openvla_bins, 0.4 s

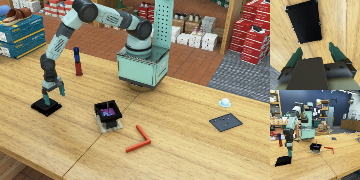R -441 44 1506, 0 82 57, 59 -46 66, 94. Camera 973, 0 -82 -57

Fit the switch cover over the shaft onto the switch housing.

85 131 149 128 128 126 255
